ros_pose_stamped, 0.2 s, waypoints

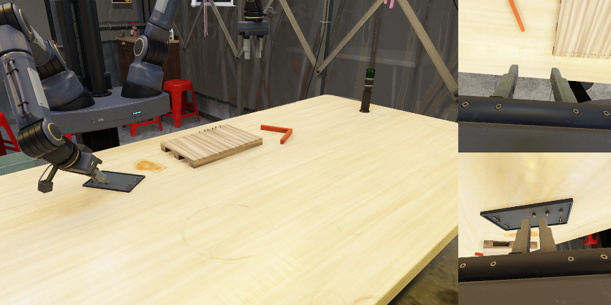R 493 -208 40, -33 58 -74, -87 -49 0, 12. L 399 450 302, 0 0 -100, 1 -100 0, 48. Base. Camera 1380 -455 477, -72 57 -40, 63 78 0
right_pose: {position: {x: 0.4929, y: -0.2082, z: 0.0397}, orientation: {x: -0.808, y: 0.469, z: 0.308, w: 0.181}}
right_gripper: {position: 0.0119}
left_pose: {position: {x: 0.3991, y: 0.4503, z: 0.3020}, orientation: {x: 1.000, y: 0.004, z: 0.000, w: 0.000}}
left_gripper: {position: 0.0476}
base: {forward: 0.0000, left: 0.0000, turn_left: 0.000}

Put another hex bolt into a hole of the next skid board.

right_pose: {position: {x: 0.4929, y: -0.2070, z: 0.0385}, orientation: {x: -0.808, y: 0.469, z: 0.308, w: 0.181}}
